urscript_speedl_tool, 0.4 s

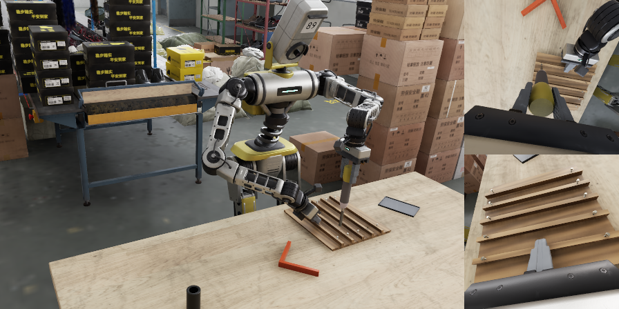R 360 861 1419, 61 72 34, 49 0 -87, 0. L 419 629 1318, 0 100 0, -45 0 89, 36. Base. Camera 897, 2 39 92, 100 -5 0

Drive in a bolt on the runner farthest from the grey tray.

speedl(in_tool([0.000, 0.000, 0.000, 0.00, 0.00, 0.00]), a=5) # right
rq_move(255) # right
speedl(in_tool([0.004, 0.000, 0.051, 0.00, 0.00, 0.00]), a=5) # left
rq_move(255) # left
set_base([0.000, 0.000, 0.000])
